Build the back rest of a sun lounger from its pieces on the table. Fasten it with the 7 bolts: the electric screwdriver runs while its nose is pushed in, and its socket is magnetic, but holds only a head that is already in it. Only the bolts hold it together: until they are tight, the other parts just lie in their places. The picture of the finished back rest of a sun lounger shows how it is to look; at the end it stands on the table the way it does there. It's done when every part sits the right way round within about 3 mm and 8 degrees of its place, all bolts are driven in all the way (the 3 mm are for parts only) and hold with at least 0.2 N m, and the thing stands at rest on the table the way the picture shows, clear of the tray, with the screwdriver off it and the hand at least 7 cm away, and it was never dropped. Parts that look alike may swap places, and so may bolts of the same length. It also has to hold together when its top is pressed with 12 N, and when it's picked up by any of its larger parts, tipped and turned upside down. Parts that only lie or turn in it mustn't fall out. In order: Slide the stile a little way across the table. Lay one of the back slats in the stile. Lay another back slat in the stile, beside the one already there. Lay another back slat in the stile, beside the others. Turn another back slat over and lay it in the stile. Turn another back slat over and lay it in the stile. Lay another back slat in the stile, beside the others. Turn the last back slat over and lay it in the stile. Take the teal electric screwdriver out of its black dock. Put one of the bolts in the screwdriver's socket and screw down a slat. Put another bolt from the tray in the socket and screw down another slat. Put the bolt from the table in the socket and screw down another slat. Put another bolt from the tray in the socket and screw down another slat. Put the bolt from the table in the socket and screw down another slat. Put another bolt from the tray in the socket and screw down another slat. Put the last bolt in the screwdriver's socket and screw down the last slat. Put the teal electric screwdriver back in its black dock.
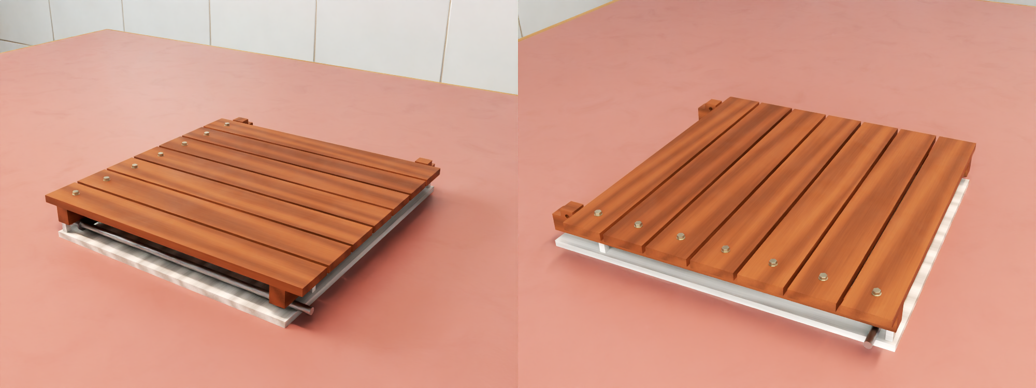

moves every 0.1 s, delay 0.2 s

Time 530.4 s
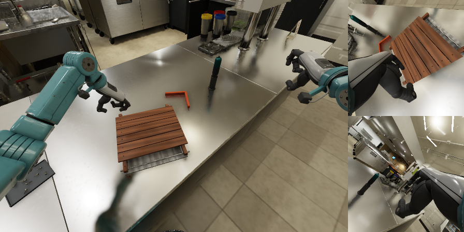C548 R595570359500577564501436577030t516516607i516578608m506543574e613590253 L434612355467593485422464448030t516484607i516422607m506457574e410578287 E500548

L415507498505433497500e486512482
L411508490506433498500e486511481
L408508481507434499500e486510480
L407508472508435500500e487509480
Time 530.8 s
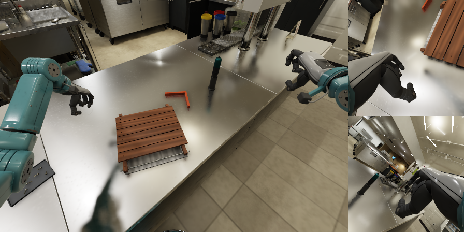C548 R595570359500577564501436577030t516516607i516578608m506543574e613590253 L406614357491595470488469406030t516484607i516422607m506457574e405582280 E500548

L408508463509437501500
L411507456509439503500e488508480
L416505449509442505500
L422504443509446507500e492507482
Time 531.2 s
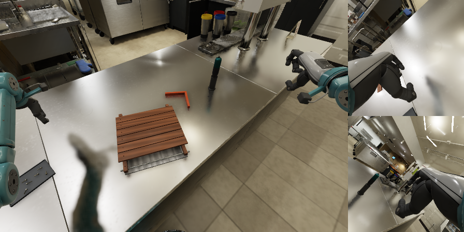C548 R595570359500577564500436577030t516516607i516578608m506543574e613590253 L364618347519598490578478442030t516484607i516422607m506457574e399586272 E500548

L429501439509450509500
L437500437508454510500
L445498437508458510500e493504485
L454498440507462510500
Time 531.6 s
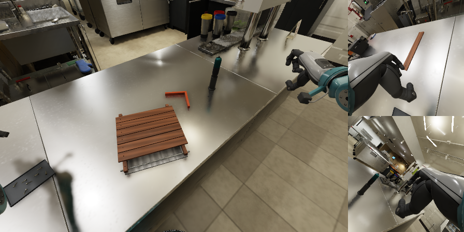C548 R595570359500577564500436577030t516516607i516578608m506543574e613590253 L330619324509598517598488515030t516484607i516422607m506457574e394588264 E500548

L463497444506467510500
L469496449504472510500
L476495456503477509500
L482496465502481507500
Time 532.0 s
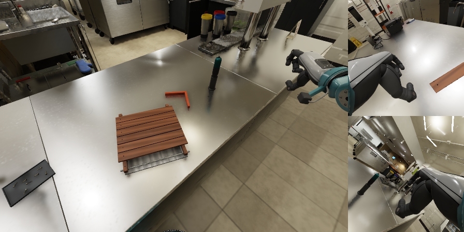C548 R595570359500577564501436577030t516516607i516578608m506543574e613590253 L308618299483595526576496565030t516484607i516422607m506457574e391590258 E500548

L488497474502486506500
L493498483501491504500
L497499492
hold
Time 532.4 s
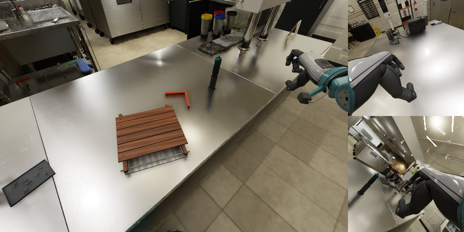C548 R595570359500577564501436577030t516516607i516578608m506543574e613590253 L299616283466591523555499584030t516484607i516422607m506457574e389590254 E500548

hold
L500500500500500500500
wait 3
L500503500
L499507501
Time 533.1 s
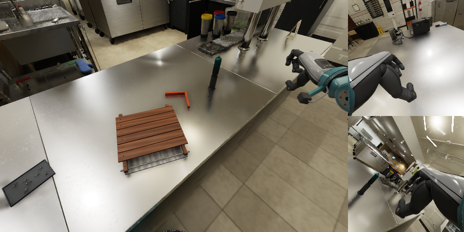C548 R595570359500577564501436577030t516516607i516578608m506543574e613590253 L298616281464591522552500585030t516484607i516422607m506457574e389590254 E500548

L500514501
L500520500
L501527499
L501532500
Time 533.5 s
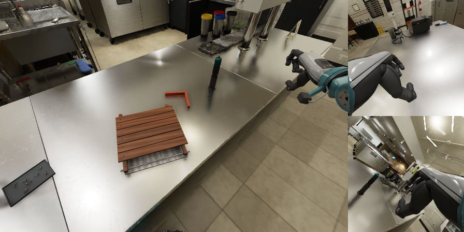C548 R595570359500577564501436577030t516516607i516578608m506543574e613590253 L298620281464591522552500585030t516484607i516422607m506457574e390590254 E500548

L501531501
L501527501
L501520500
L500513500
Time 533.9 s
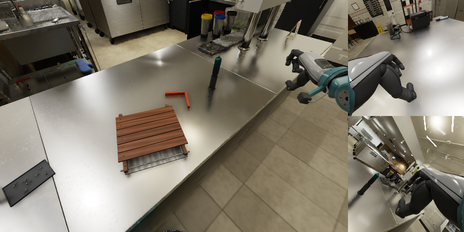C548 R595570359500577564501436577030t516516607i516578608m506543574e613590253 L298633281464591522552500585030t516484607i516422607m506457574e391592253 E500548

hold
L500501500
L500500500
hold
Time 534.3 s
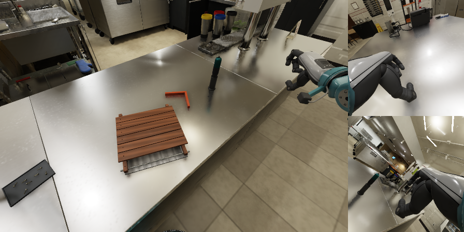C548 R595570359500577564501436577030t516516607i516578608m506543574e613590253 L299637281464591522552500585030t516484607i516422607m506457574e392592253 E500548

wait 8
B499501498
B493506488
B484514472
B475523456
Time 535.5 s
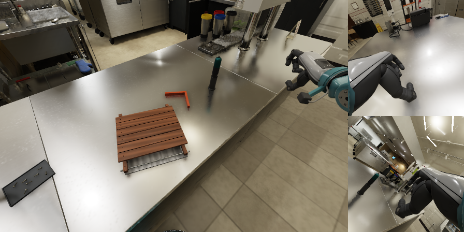C548 R595570359500577564501436577030t516516607i516578608m506543574e612590253 L299637281464591522552500585030t516484607i516422607m506457574e391592253 E500548

B468529445
B465533438
B465534436
B467531440
